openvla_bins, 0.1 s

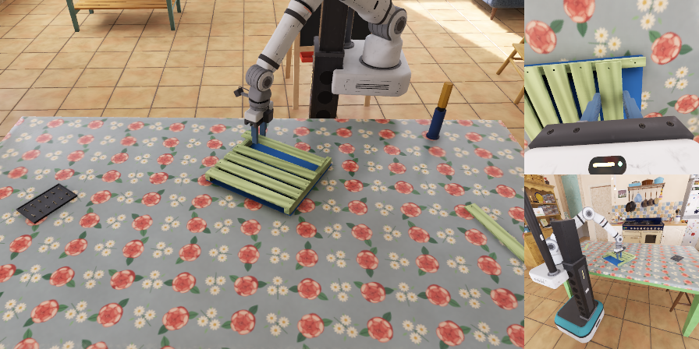R -11 -131 1482, -1 76 64, 52 -54 66, 39. Base. Camera 1672, 0 -77 -64

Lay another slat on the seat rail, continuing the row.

128 129 128 128 128 128 56 128 128 128
